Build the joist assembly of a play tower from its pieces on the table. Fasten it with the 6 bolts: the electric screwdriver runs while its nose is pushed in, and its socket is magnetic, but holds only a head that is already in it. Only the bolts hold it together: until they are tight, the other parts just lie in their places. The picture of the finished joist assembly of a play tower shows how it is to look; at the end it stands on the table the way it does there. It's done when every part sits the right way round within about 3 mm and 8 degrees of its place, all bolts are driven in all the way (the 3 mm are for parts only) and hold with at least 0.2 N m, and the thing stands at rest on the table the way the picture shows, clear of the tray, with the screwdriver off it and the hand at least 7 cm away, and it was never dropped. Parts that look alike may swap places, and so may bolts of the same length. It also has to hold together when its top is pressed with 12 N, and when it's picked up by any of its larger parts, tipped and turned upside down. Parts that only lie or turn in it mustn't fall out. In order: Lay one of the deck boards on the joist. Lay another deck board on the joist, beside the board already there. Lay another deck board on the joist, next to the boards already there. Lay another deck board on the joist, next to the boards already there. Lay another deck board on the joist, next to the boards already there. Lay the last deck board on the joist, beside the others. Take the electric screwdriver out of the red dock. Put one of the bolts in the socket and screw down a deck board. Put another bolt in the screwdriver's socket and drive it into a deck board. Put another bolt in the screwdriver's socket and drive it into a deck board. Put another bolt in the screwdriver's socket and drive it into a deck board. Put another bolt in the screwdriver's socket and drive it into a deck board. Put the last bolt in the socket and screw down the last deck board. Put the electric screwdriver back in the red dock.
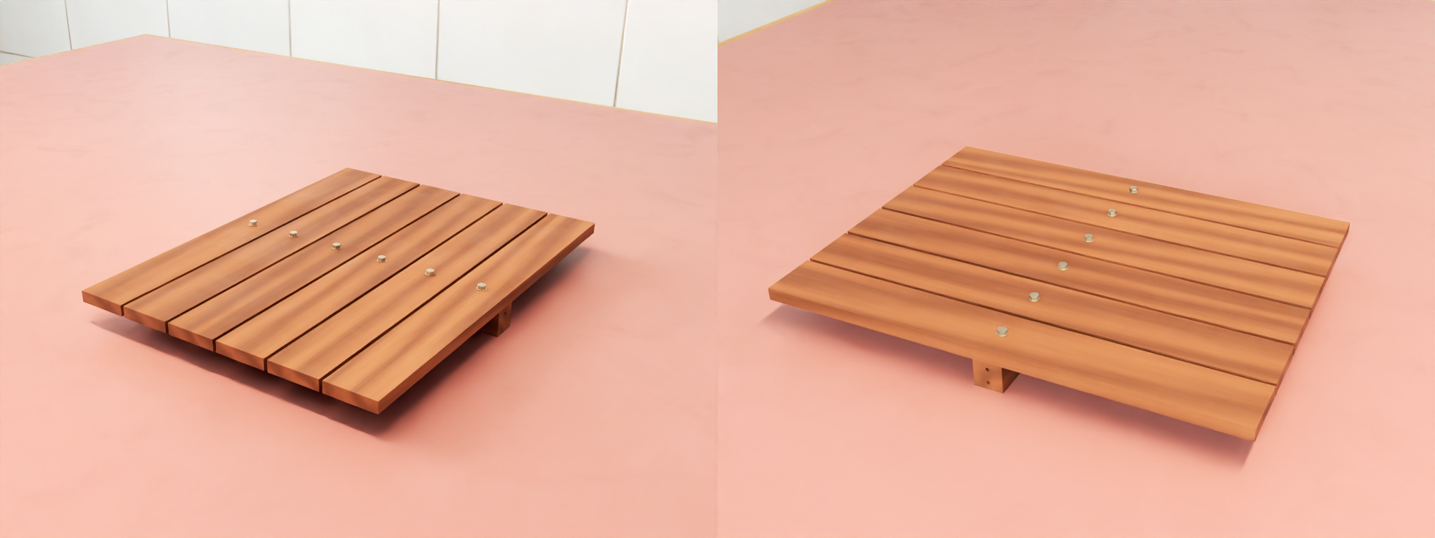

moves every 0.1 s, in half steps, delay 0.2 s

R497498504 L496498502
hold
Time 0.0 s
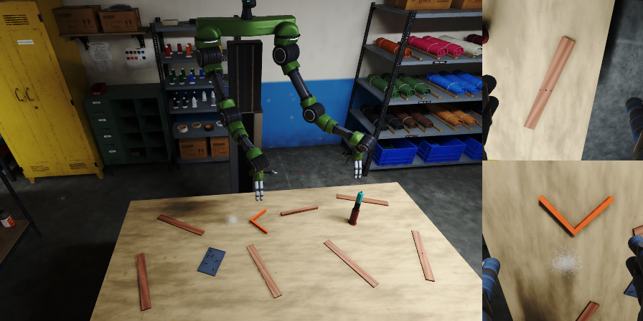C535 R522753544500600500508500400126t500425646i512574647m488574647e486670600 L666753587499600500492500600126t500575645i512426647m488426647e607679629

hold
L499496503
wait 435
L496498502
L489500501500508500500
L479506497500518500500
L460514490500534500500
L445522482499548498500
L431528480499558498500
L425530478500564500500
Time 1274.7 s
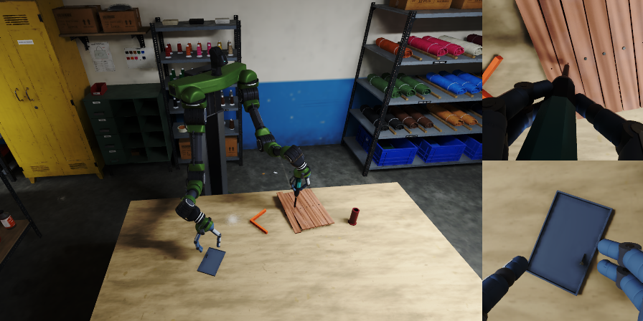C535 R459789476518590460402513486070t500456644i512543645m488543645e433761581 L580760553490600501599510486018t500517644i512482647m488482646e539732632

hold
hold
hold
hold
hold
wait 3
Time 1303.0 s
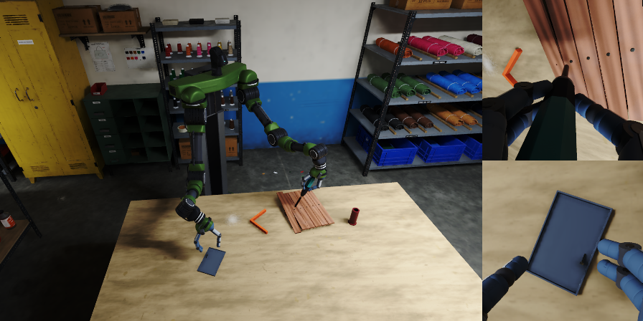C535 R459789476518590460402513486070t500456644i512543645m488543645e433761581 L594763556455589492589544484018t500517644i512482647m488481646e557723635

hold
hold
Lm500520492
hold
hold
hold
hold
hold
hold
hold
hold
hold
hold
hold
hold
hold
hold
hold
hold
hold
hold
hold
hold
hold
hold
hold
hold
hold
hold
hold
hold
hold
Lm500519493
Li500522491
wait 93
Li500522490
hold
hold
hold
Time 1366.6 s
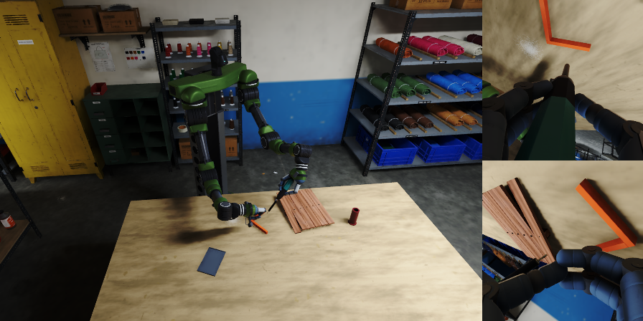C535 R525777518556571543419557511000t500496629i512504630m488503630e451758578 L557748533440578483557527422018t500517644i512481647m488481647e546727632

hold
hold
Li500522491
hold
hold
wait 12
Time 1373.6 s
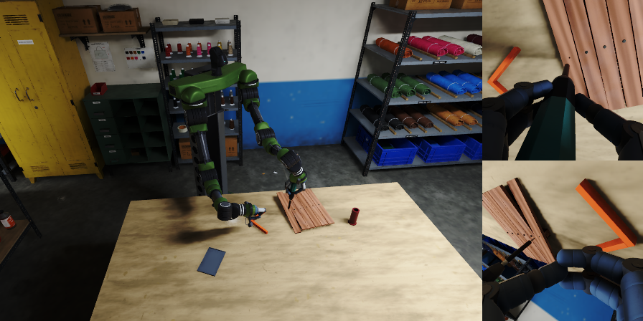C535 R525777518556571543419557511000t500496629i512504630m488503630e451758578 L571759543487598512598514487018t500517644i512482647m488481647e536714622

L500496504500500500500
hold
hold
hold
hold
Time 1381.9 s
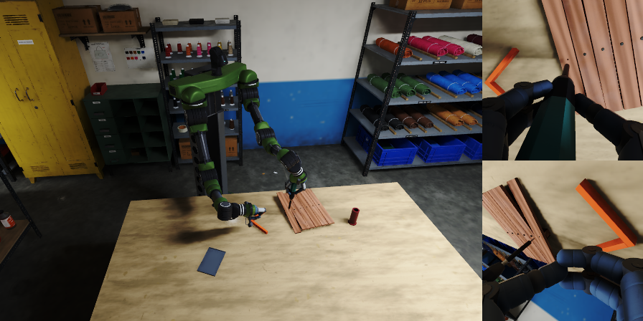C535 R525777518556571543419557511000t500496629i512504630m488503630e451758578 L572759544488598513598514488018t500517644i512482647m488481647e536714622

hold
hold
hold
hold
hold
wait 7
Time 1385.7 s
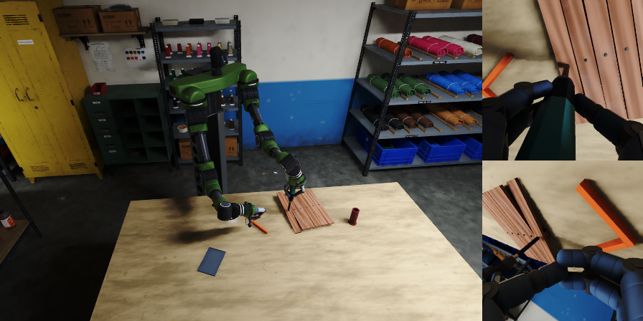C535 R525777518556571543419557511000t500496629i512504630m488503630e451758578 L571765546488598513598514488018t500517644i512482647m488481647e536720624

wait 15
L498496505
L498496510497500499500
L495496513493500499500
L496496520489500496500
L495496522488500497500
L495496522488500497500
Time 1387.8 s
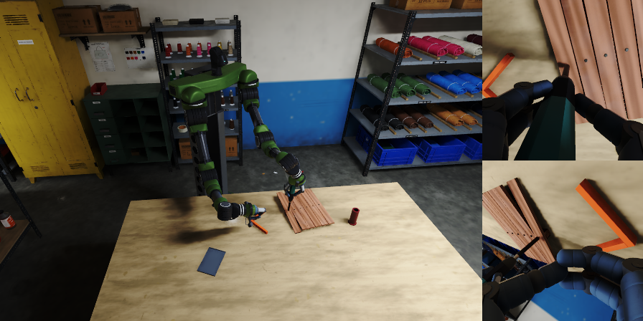C535 R525777518556571543419557512000t500496629i512504630m488503630e451758578 L571765547488599511598513488018t500517644i512482647m488481647e535725627

L494496520488500497500
L496496515
L497496512495500498500
hold
hold
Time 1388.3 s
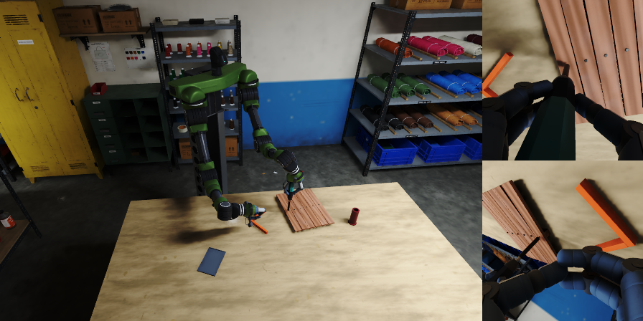C535 R525777518556571543419557511000t500496629i512504630m488503630e451758578 L570765551491600503599509487018t500517644i512482647m488481647e534733631

hold
hold
hold
hold
hold
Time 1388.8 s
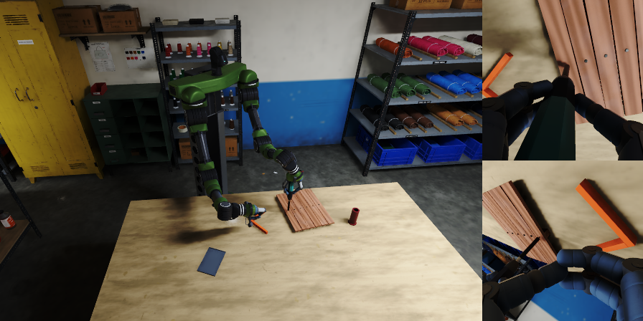C535 R525777518556571543419557511000t500496629i512504630m488503630e451758578 L570765551491600502599509487018t500517644i512482647m488481647e534734632

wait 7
L499502503
L500508504
L498516505t500478490
L498522505
L498522505
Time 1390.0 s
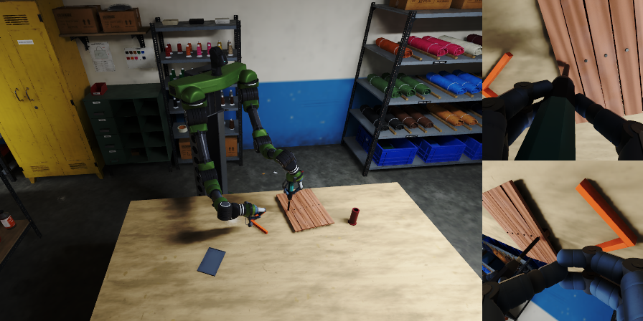C535 R525777519556571543419557511000t500496629i512504630m488503630e451758578 L570766551491600501599509487018t500517644i512482647m488481647e534735632

L498522505
L499522507
L501524506
L501524506t500478490
hold
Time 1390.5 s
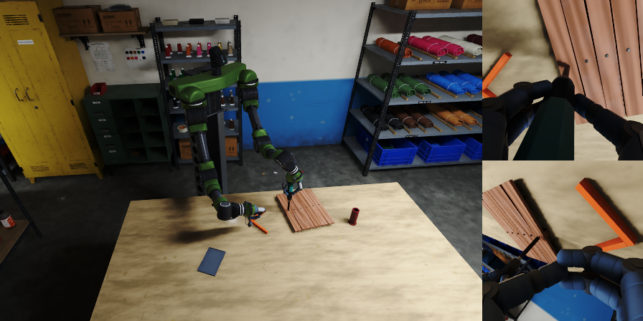C535 R524777519556571543419557511000t500496629i512504630m488503630e451757578 L570767551491600501599509486018t500516643i512481647m488481646e534735633

L498526505
hold
L499524507
hold
L501524506
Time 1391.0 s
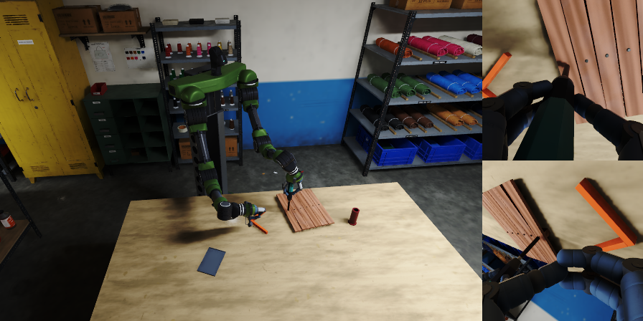C535 R524777519556571543419557511000t500496629i512504630m488503630e451757578 L570767551491600501599509486018t500516643i512481646m488481646e534735633

hold
L498526505
hold
L499524507
hold
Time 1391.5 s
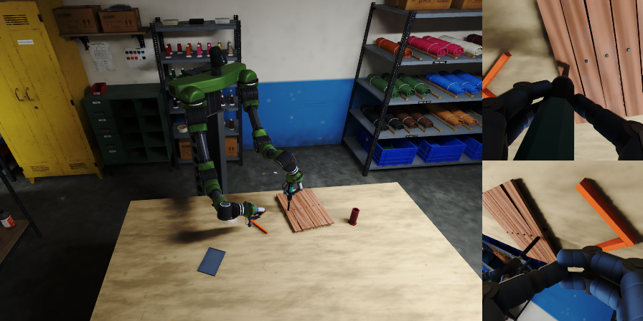C535 R524777519556571543419557511000t500496629i512504630m488503630e451757578 L570767551491600501599509487018t500516643i512481646m488481646e534735633

hold
hold
hold
hold
hold
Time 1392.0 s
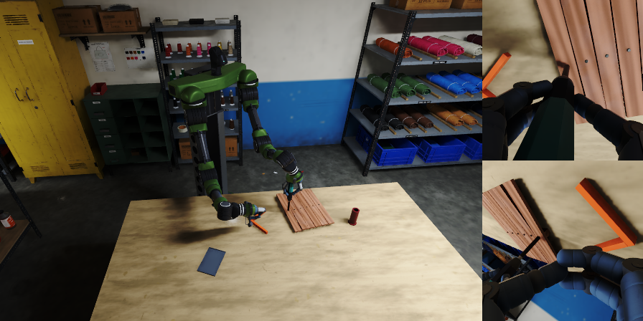C535 R524777519556571543419557511000t500496629i512504630m488503630e451757578 L570767551491600501599509487018t500516643i512481646m488481646e534735633

L498524505
hold
L499526507
hold
hold
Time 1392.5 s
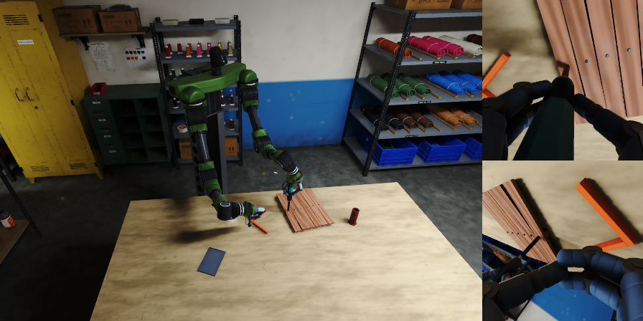C535 R524777519556571543419557511000t500496629i512504630m488503630e451757578 L570767551491600501599509487018t500516643i512481646m488481646e534735633

hold
hold
L498526505
hold
hold
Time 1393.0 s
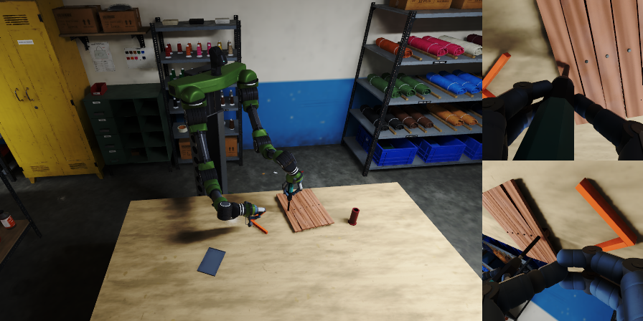C535 R524777519556571543419557511000t500496629i512504630m488503630e451757578 L570768551491600501599509487018t500516643i512481646m488481646e534735633

hold
hold
L499526507
hold
hold
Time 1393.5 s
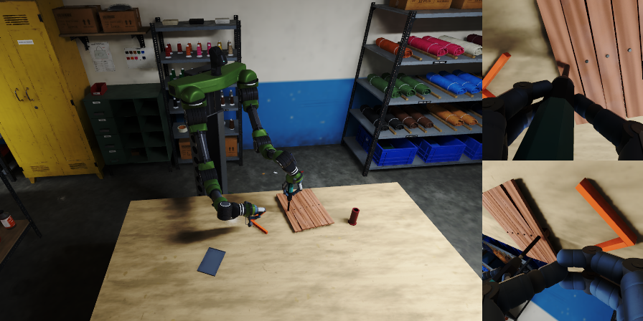C535 R524777519556571543419557511000t500496629i512504630m488503630e451757578 L570768551491600501599509487018t500516643i512481646m488481646e534735633

hold
L501526506
hold
hold
hold
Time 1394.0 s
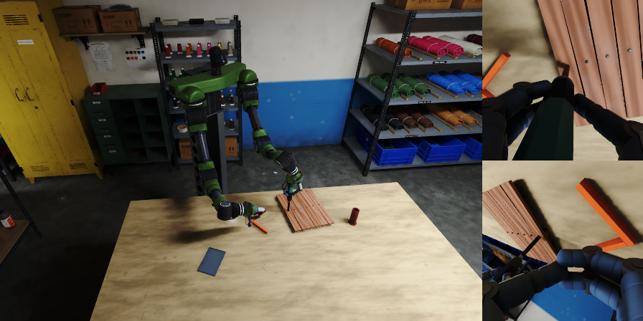C535 R524777519556571543419557511000t500496629i512504630m488503630e451757578 L570768551491600501599509487018t500516643i512481646m488481646e534735633

L498526505
hold
hold
hold
hold
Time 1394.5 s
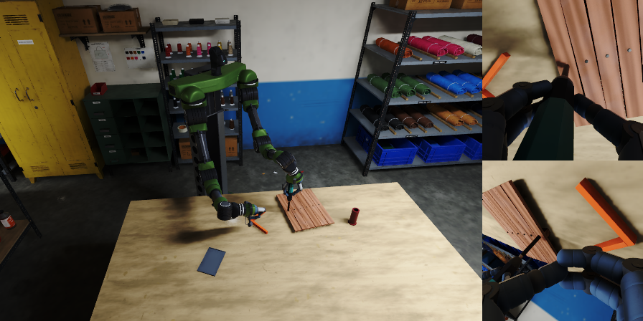C535 R524777519556571543419557511000t500496629i512504630m488503630e451757578 L570768551491600501599509487018t500516643i512481646m488481646e534735633

L499528507
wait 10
L499528507501500502500
L507528510500500509500
L519528511499500516500
L534528515496500529500
L544530517493500537500
L550532521491500542500
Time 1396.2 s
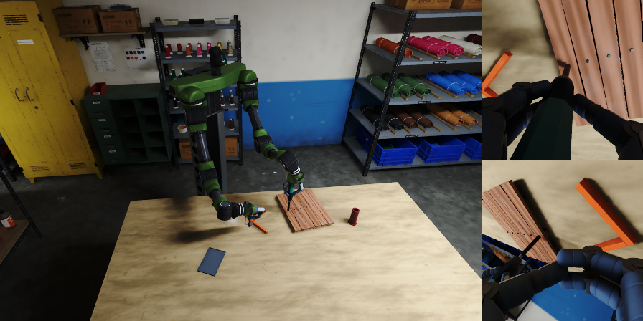C535 R524777519556571543419557511000t500496629i512504630m488503630e451757578 L572768551486599499598514486018t500516643i512481646m488480646e535735633

L550532521491500542500
L543526520494500534500
L532514516496498524500
L518494509497498512500
L509474505498500505500
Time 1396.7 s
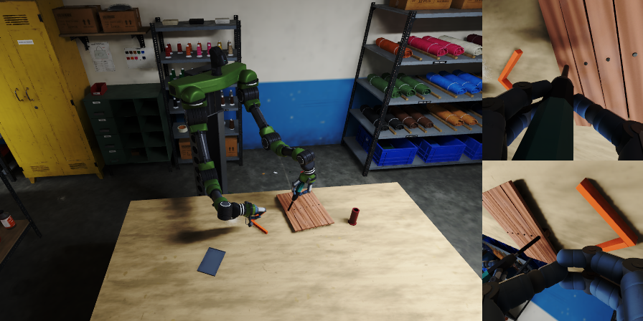C535 R525777519556571543419557511000t500496629i512504630m488503630e451758578 L582770554459591493590540485018t500516643i512481646m488480646e548731635

L500458500
L499450498t500477489
L497462499i500521491
hold
hold
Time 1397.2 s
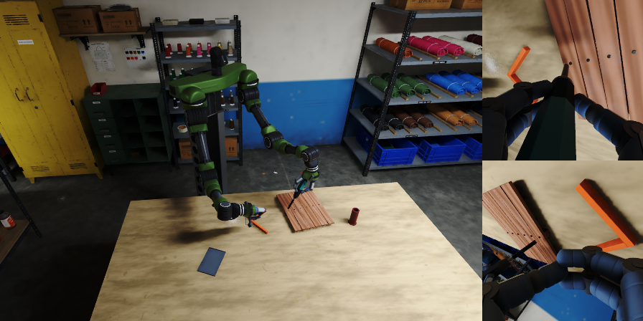C535 R525777518556571543419557512000t500496629i512504630m488503630e451758578 L583764554455589493589543484019t500517644i512481647m488481646e551728635

hold
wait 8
Li500521492
hold
hold
hold
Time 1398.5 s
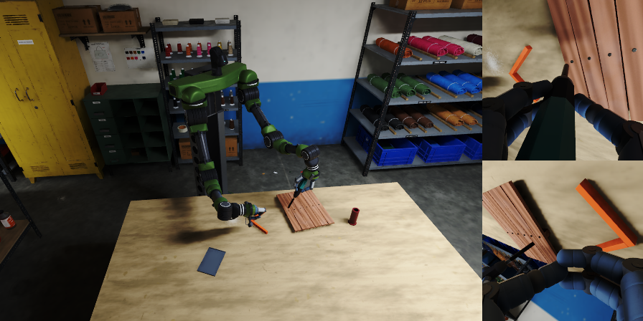C535 R525777518556571543419557511000t500496629i512504630m488503630e451758578 L583763554455589493589543484019t500517644i512481647m488481646e551727635

hold
hold
hold
Lm500520492
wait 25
Lt500476488
hold
hold
hold
hold
hold
hold
hold
hold
hold
hold
hold
hold
hold
hold
hold
Lm500520493
hold
hold
hold
Lm500520492
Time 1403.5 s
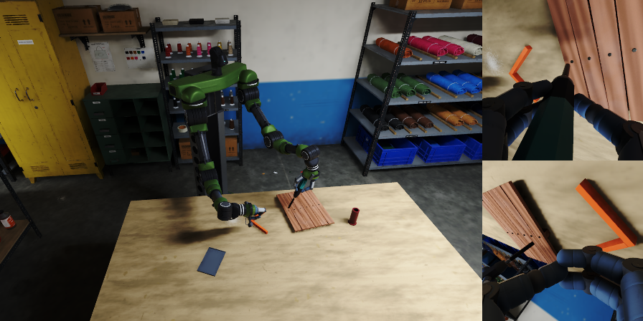C535 R525777518556571543419557511000t500496629i512504630m488503630e451758578 L583763554455589493589543484019t500516643i512481647m488481647e551727635

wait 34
L511492508
L527486518500498496500
L552476530502498490500
L576468543505498487500
L593462551506498484500
L597460554505498482500
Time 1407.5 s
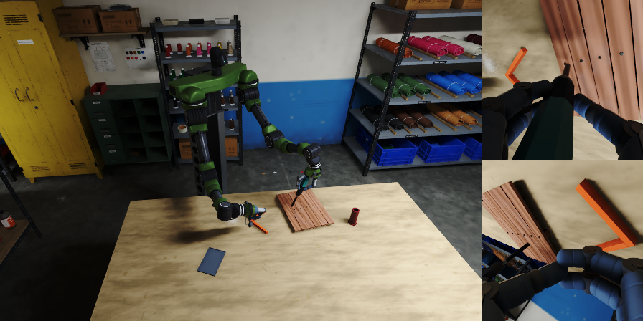C535 R525777518556571543419557512000t500496629i512504630m488503630e451758578 L589761556459591493590540485019t500516643i512481647m488481647e553727635

L597460554505498482500
L596458552505498482500
L597458554505498482500
L599458555504498480500
L598456553504498480500
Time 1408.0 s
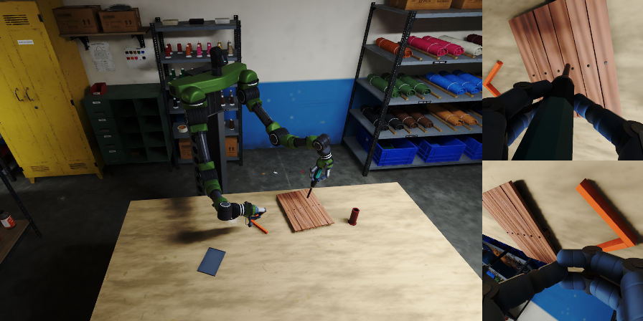C535 R525777518556571543419557511000t500496629i512504630m488503630e451758578 L610753567470595496595529488019t500516643i512481647m488481647e560724638

L596456552504498480500
L593458551505498482500
L593458551505498482500
L582464547504498485500
L564470536503498488500
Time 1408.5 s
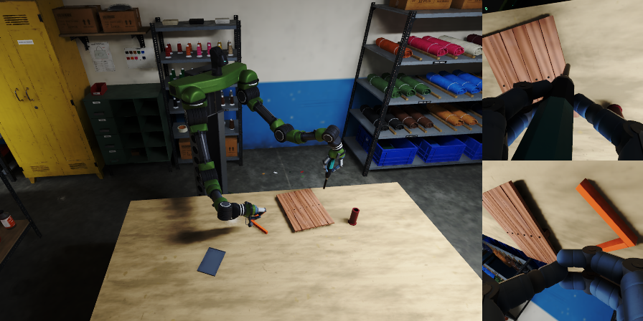C535 R525777518556571543419557511000t500496629i512504630m488503630e451758578 L631745578484599499598516490018t500516643i512481647m488481647e568719641

L540480523
L519486511502500495500
hold
hold
hold
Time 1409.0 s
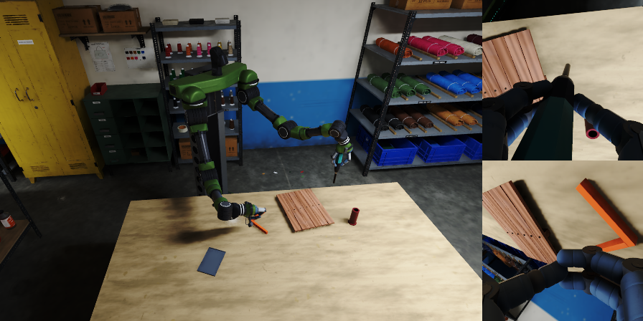C535 R525777519556571543419557511000t500496629i512504630m488503630e451758578 L643740583491600501599509491018t500516643i512481647m488481647e573714643

hold
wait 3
B505507494
B513518482
B522531469
B529539461
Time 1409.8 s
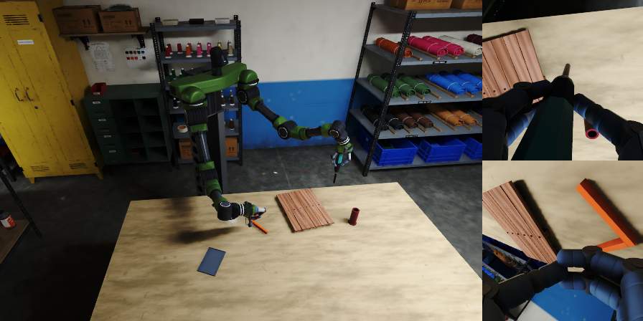C535 R524777518557571542419557512000t500496629i512504630m488503630e452758579 L643740581492600501599509490018t500516643i512481647m488481647e576714641

B532543458
L502498504 B530540461
B524532468
B515520479
B506509490
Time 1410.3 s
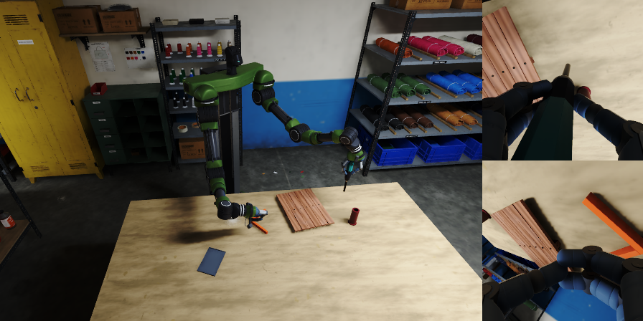C535 R528777513561572534421556523000t500496629i512504630m488503630e463758583 L654741560491600502597510476018t500516643i512481647m488481647e594714628

B505511489
B512524478
B520538465
Lm500521492 B524546460
B524548459
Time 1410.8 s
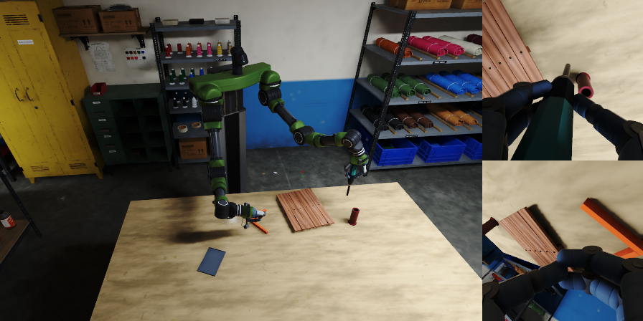C535 R524777512564571529424558529000t500496629i512504630m488503630e468758587 L653739549493600503595508469018t500516643i512481647m488481647e602714621

B521542463
B516530472
B508515485
hold
hold
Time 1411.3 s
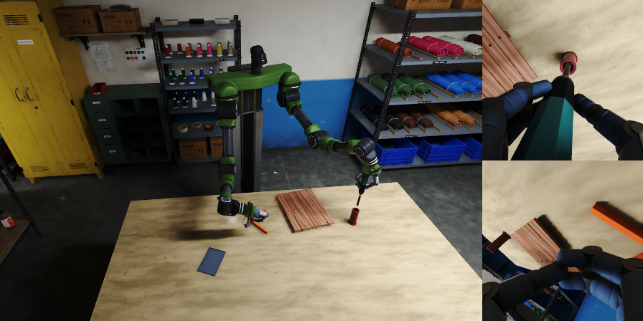C535 R529777511566572522427556538000t500496629i512504630m488503630e478758592 L662741533491600504590510458018t500516643i512481647m488481647e615714612

hold
hold
hold
hold
hold
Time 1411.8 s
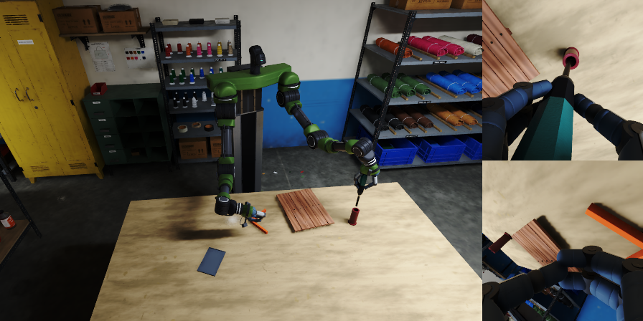C535 R527777511567571521427557539000t500496629i512504630m488503630e478758592 L660740532492600504590509458018t500516643i512481647m488481647e615714611

hold
hold
hold
hold
hold
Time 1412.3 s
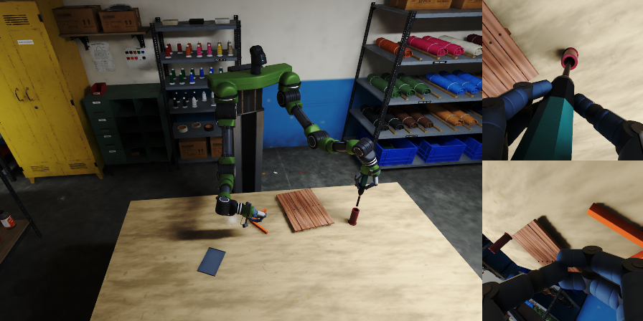C535 R527777511567571521427557539000t500496629i512504630m488503630e478758592 L660740532492600504590509458018t500516643i512481647m488481647e615714611

hold
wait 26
L500502504
L504518505499500503500
L506538504
L506558504500500504500
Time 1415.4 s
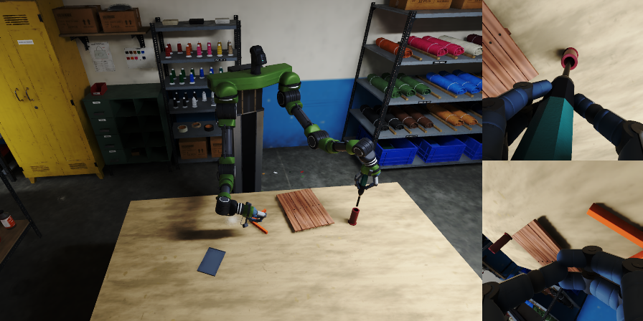C535 R527777511567571521427557539000t500496629i512504630m488503630e478758592 L660741532492600504590509458018t500516643i512481647m488481647e615715612

L504570503499500503500
L502574504
L502574504
L501572502
L499570503
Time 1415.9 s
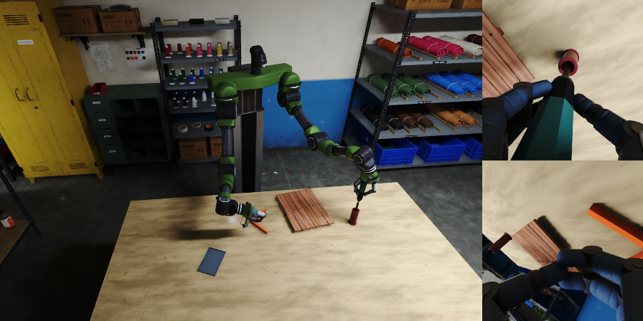C535 R527777511567571521427557539000t500496629i512504630m488503630e478758592 L661753532490599504590511458018t500516643i512481647m488481647e615719613

L499562503
L500548504
L500526504m500521491
hold
hold
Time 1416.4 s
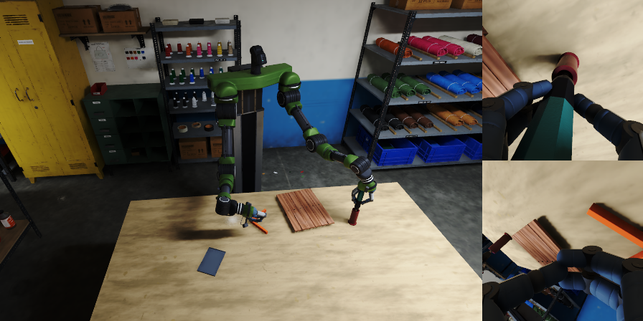C535 R527777511567571521427557539000t500496629i512504630m488503630e478758592 L661768532490599504590511458018t500516643i512481647m488481647e614723615

hold
hold
hold
Lt500477489
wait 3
L499498503
L500502504
L500506504
L500508504
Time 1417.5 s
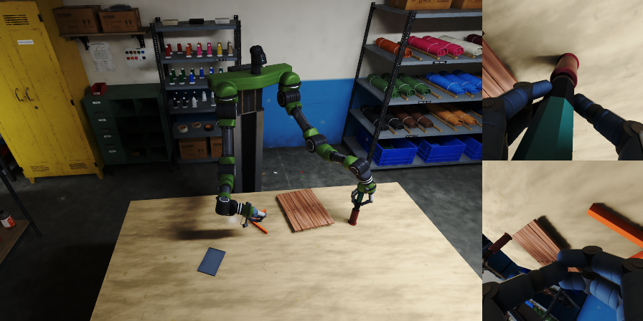C535 R527777511567571521427557539000t500496629i512504630m488503630e478758592 L661770532490599504590511458018t500516643i512481647m488481647e614724616

L500508504
L498506505
L498506505
L500506504
L499496503
